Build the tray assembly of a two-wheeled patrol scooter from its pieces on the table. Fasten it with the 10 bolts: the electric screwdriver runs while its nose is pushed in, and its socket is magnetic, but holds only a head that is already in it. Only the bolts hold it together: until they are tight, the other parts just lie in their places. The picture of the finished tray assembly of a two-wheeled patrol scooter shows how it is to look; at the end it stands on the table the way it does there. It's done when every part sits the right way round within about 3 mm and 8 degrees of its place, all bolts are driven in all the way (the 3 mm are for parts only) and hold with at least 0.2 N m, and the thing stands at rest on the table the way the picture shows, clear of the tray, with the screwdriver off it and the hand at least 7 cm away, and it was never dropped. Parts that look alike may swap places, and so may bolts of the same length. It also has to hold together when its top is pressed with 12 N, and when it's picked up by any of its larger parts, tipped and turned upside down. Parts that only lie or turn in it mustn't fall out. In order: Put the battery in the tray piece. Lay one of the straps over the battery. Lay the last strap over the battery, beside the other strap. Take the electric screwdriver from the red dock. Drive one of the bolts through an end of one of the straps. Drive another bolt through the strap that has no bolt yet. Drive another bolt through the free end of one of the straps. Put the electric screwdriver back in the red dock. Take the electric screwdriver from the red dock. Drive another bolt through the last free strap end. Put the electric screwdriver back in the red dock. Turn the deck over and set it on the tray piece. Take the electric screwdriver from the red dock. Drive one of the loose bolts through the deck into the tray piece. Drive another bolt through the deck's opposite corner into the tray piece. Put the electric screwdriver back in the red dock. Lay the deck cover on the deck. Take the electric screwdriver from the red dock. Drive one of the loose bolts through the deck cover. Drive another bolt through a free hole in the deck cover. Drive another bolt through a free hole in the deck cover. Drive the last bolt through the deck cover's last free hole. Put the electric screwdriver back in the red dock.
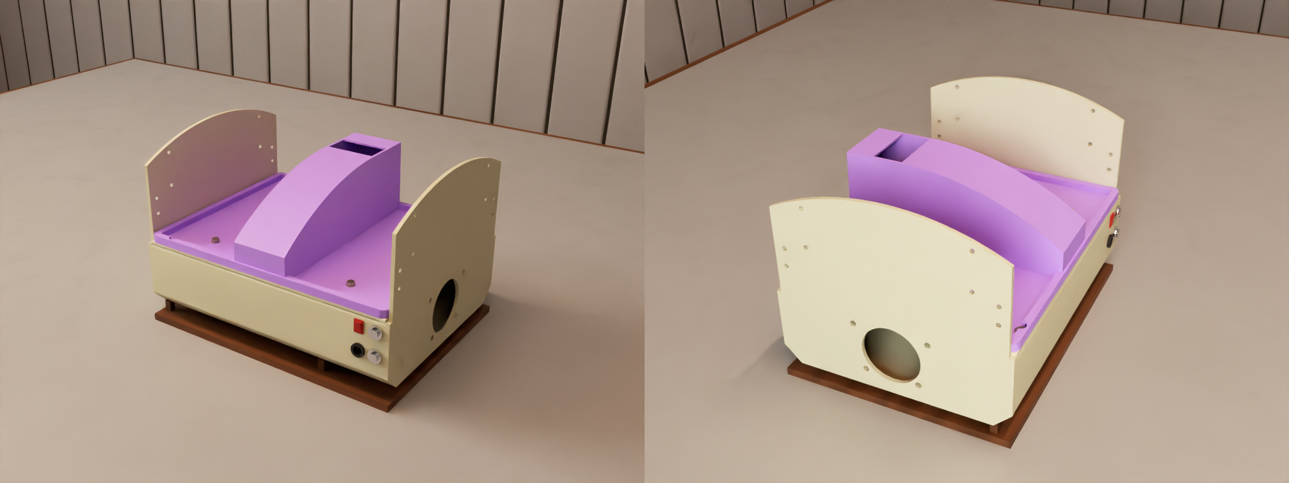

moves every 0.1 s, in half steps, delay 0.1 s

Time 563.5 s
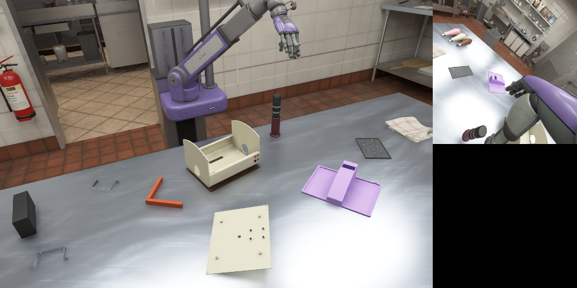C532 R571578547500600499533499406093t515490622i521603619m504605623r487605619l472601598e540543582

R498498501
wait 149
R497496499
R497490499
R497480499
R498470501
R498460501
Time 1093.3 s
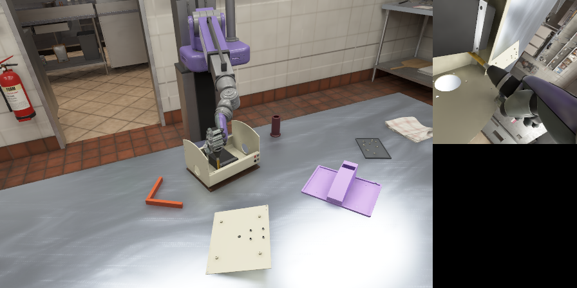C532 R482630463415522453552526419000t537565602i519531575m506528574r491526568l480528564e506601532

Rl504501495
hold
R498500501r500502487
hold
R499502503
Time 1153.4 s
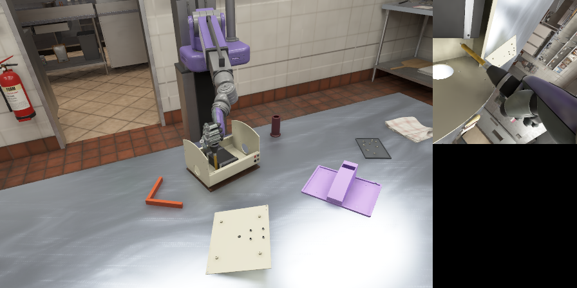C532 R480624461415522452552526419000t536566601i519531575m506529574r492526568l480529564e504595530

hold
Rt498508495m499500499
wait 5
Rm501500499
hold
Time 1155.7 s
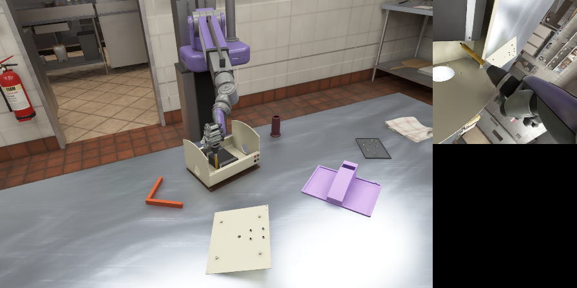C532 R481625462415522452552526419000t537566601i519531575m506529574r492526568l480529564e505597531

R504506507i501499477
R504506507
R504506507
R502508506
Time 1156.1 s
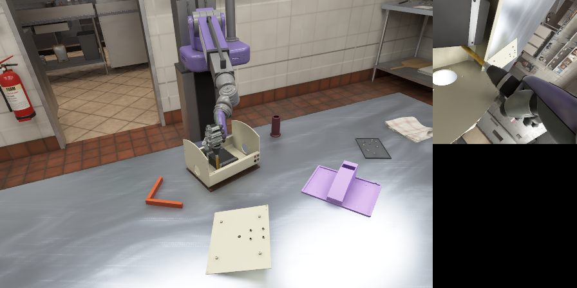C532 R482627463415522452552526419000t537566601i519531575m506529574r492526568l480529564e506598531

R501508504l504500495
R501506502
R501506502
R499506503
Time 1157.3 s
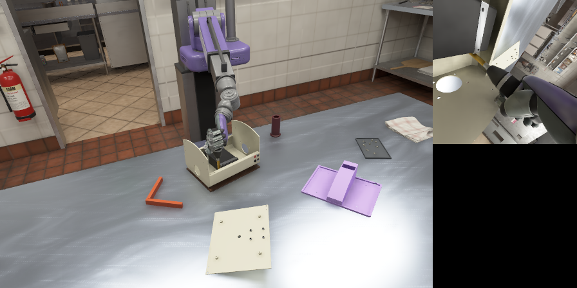C532 R482631463415522453552526419000t537566601i519531575m506529574r492526568l480528564e506601532

hold
Rm500501499
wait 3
Rt497509495r500503485
hold
Rm500500499
R499496503
R501494502m500499499
R502494499t497509494
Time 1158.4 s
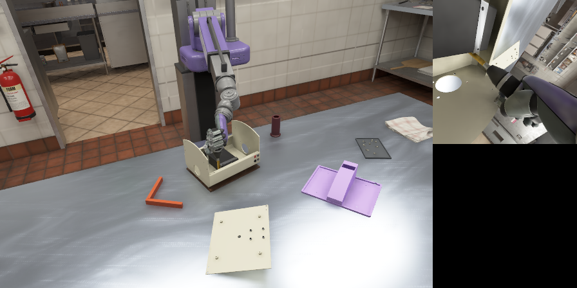C532 R482631463415522452552526419000t537565603i519531575m506529574r492526568l480529564e506601532

hold
R500498500l504501495
hold
Rt498509494
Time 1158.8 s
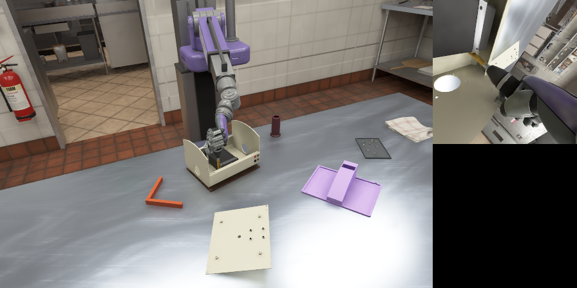C532 R483631463415522452552526419000t537565602i519531575m506529574r492526568l480529564e507601531

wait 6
R499500503
Rm500500499
R500502500
hold
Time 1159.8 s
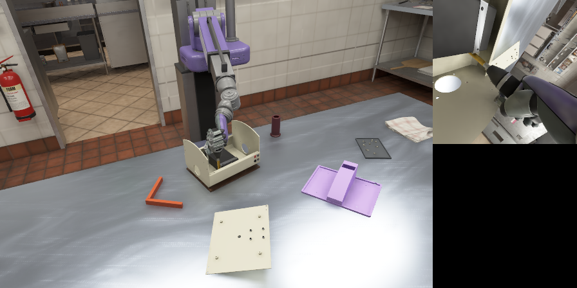C532 R482631463415522452552526419000t537565602i519531575m506529574r492526568l480529564e506601531

Rt497509495
R499500503
hold
hold
hold
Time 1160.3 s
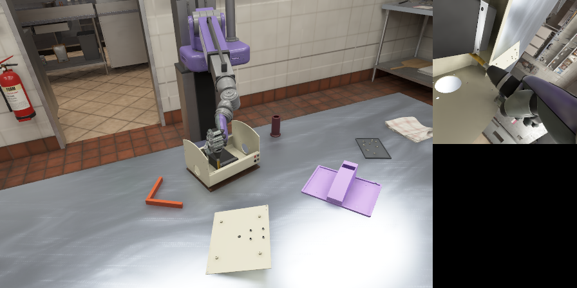C532 R482631463415523452552526419000t536565602i519531575m505529574r492526568l480529564e506601531

hold
Rm500501499
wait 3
Ri501499477m500500499
Rt496509494
hold
Rr500502486
R499500503
R499502503m500499499
hold
hold
R498502501
hold
Rt497509495
hold
hold
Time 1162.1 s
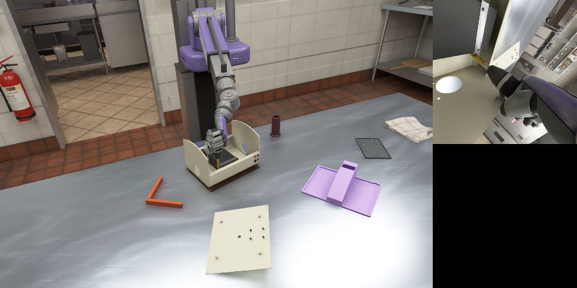C532 R482632463415523453552526419000t537565602i519531575m505529574r492526568l480529564e506601531

Rm500500499
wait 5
R500502500t498509494l504500496
hold
hold
Ri500499477l504501496
hold
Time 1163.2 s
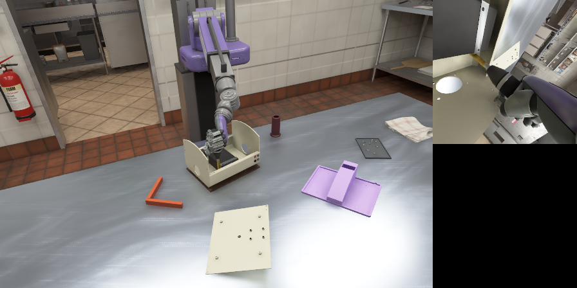C532 R482632463415523453552526419000t537565602i519531575m505529574r492526568l480528564e506601531

R498502501
Rm500501499
Rt497509494
R501502502
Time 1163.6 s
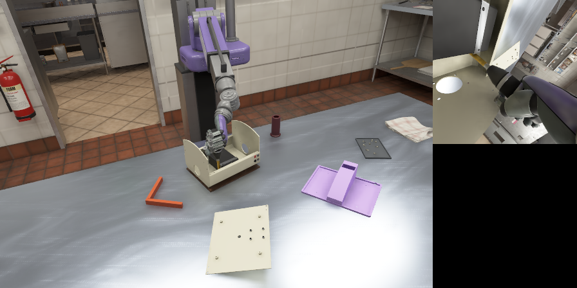C532 R482632463415523453552526419000t537565602i519531575m505529574r492526568l480528564e506602531

hold
Rr499503486
R500504500l504502496
hold
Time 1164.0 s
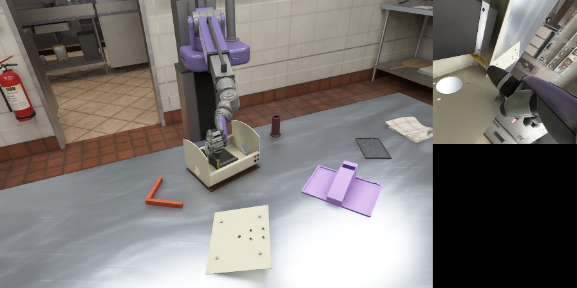C532 R482632463415523453552526419000t537565601i519531575m505529574r491526568l480528564e506602531

R500502500m500500499
hold
Rr500503486
Rm501499499
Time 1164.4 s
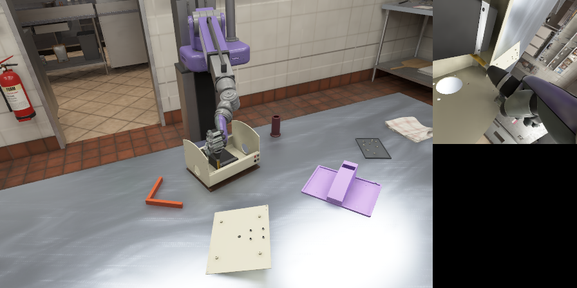C532 R482632463415523453552526419000t537565602i519531575m505529574r491526568l480529564e506602531

hold
R501502502t497509495
hold
R498504501m500500499
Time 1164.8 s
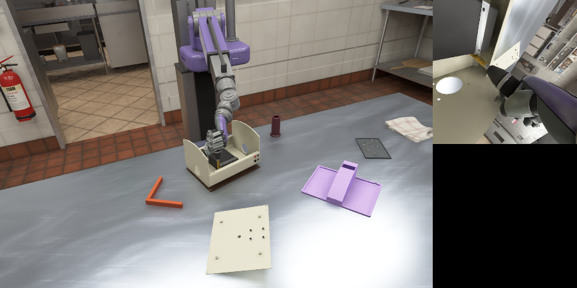C532 R482632463415523453552526419000t537565602i519531575m506529574r491526568l480529564e506602531

hold
Ri501499477
hold
Rt496509494
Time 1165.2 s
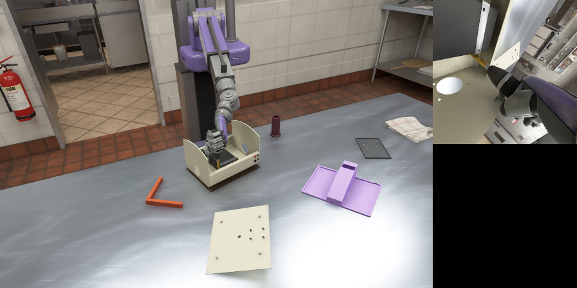C532 R482632463415524453552526419000t537565602i519531575m506529574r491526568l480529564e506602531

R501502502m499500499
hold
Rr501502486
hold
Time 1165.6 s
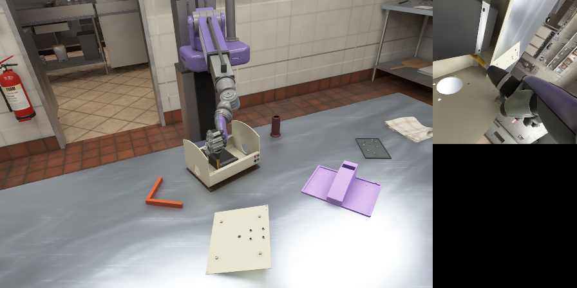C532 R482632463415524453552526419000t536565602i519531575m505529574r491526568l480529564e506602531

Rl504501495
hold
hold
hold
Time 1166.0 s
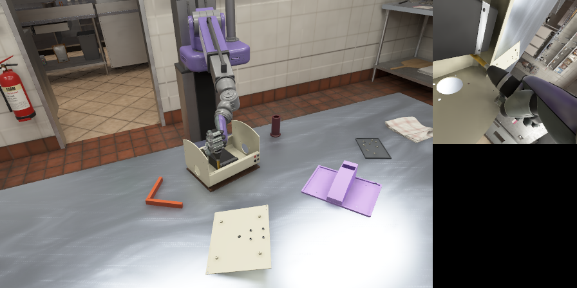C532 R482632463415523453552526419000t536565602i519531575m505529574r492526568l480529564e506602531

Rm501500499r500502486
R500502500t497509495
hold
hold
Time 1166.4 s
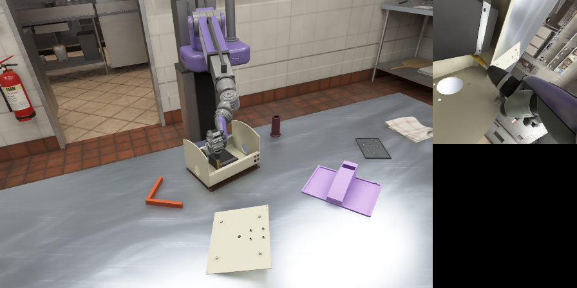C532 R482633463415523453552526419000t536565602i519531575m506529574r492526568l480529564e506602531

Rt498509494
hold
hold
hold
hold
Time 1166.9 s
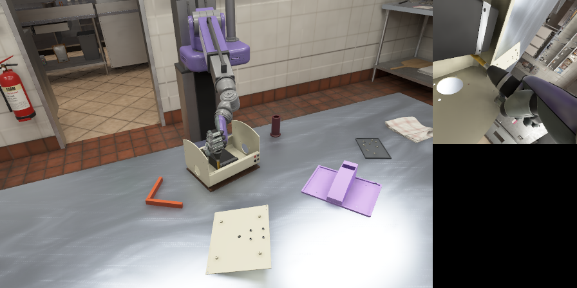C532 R482633463415523453552526419000t537565602i519531575m506529574r492526568l480529564e506602531

hold
R500504500
hold
R499502503m499501499
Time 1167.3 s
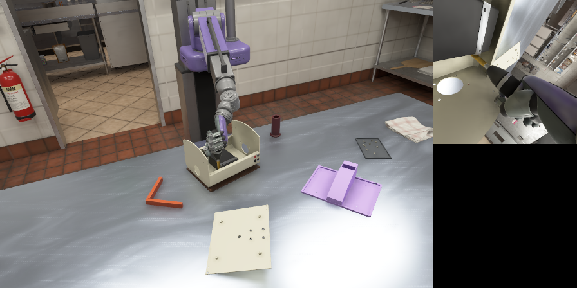C532 R482633463415523453552526419000t537565602i519531575m506529574r492526568l480529564e506602531

hold
R500502500
Rm500500499
hold
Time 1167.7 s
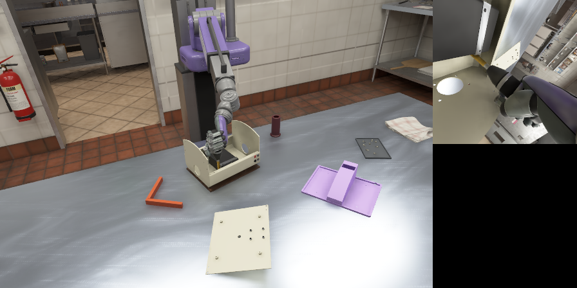C532 R482633463415523453552526419000t537565602i519531575m505529574r492526568l480529564e506602531

hold
Rl504500496
R499504503
Rt497509495
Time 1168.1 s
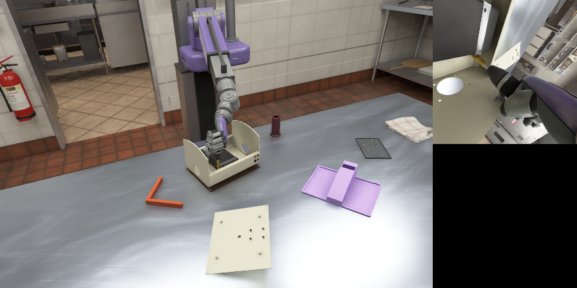C532 R482633463415523453552526419000t537565602i519531575m505529574r492526568l480528564e506602531

R500502500
R500502500m501499499
Ri500499477l504501496
hold
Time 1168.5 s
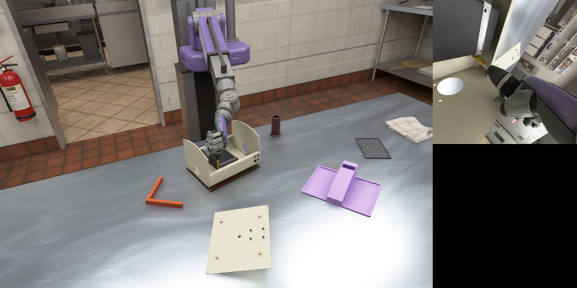C532 R482633463415524453552526419000t537565602i519531575m506529574r492526568l480528564e506602531

hold
hold
hold
Rr499502486l504502496
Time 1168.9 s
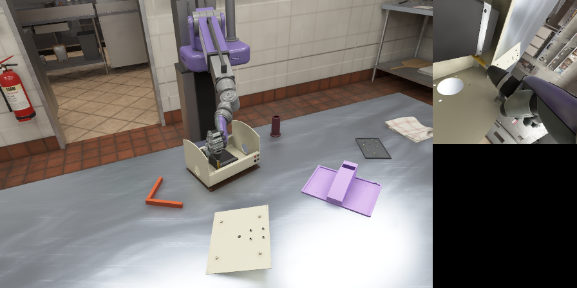C532 R482633463415523453552526419000t537565602i519531575m506529574r492526568l480528564e506602531

hold
Rm500500499
Rr500502486
hold
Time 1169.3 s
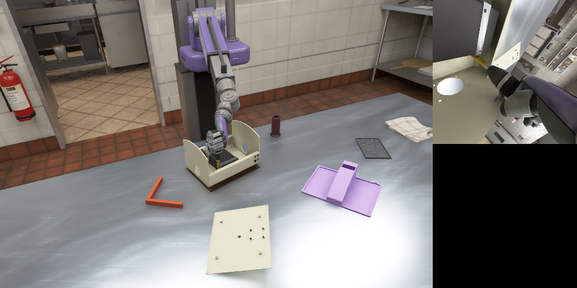C532 R482633463415523453552526419000t537565602i519531575m506529574r491526568l480529564e506602531

hold
Rt496509494
Rm499500499
Rl504501495
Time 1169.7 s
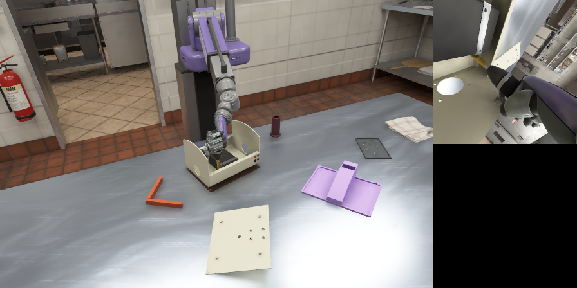C532 R482633463415523453552526419000t536565602i519531575m506529574r491526568l480529565e506602531

Rt497509494
R498504501
Ri501499477
hold
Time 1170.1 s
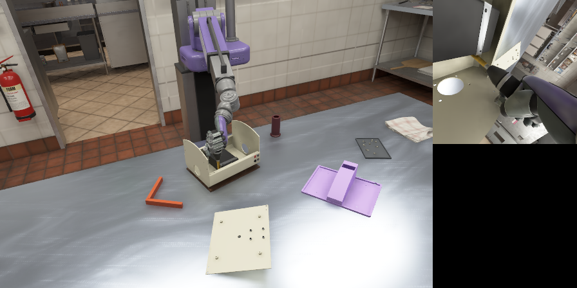C532 R482633463415524453553526419000t536565602i519531575m505529574r491526568l480529564e506602531

Rm501501499
hold
hold
Rr501502486
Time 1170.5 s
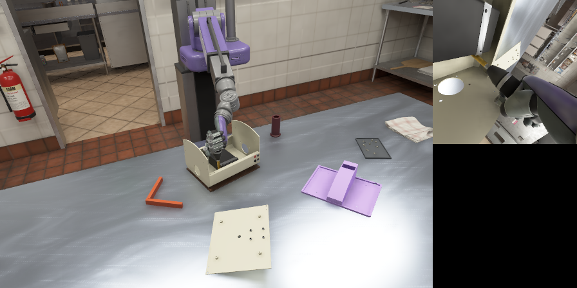C532 R482633463416524452553526419000t536565602i519531575m506529574r491526568l480529565e505602531

hold
Rm500500499
hold
Rt498509495
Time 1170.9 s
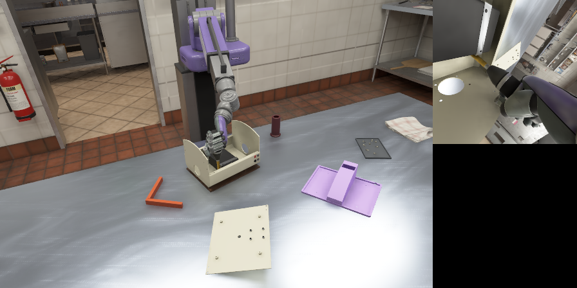C532 R482633463415524453553526419000t536565602i519531575m506529574r492526568l480529564e506602531

Rm500499499
hold
hold
hold
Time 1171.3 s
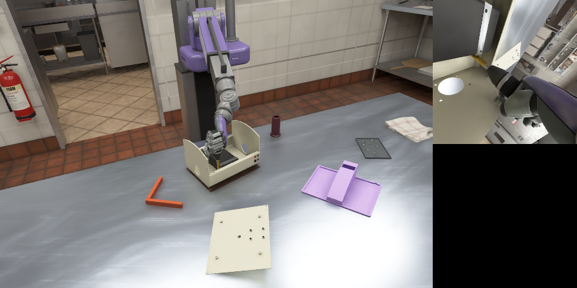C532 R482633463415524453553526419000t537565602i519531575m506529574r492526568l480529564e506602531

Rr500502486
hold
hold
hold
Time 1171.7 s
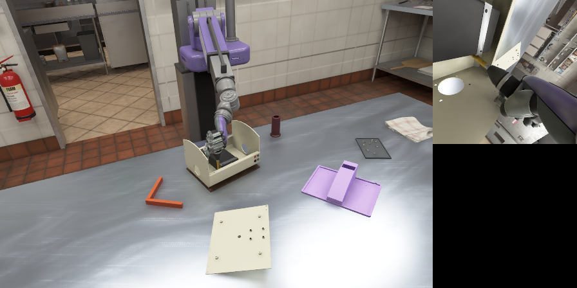C532 R482633463415524453553526419000t537565602i519531575m506529574r492526568l480529564e506602531

hold
hold
hold
Rt497510493
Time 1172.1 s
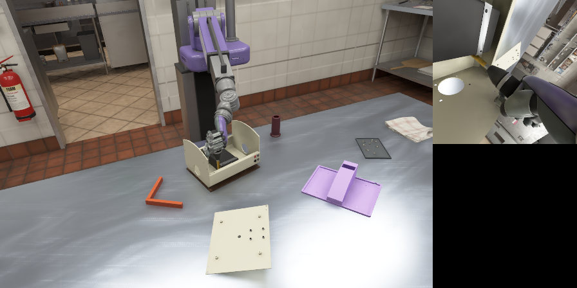C532 R482633463415524453553526419000t537565602i519531575m506529574r492526568l480529564e506602531

hold
hold
hold
hold
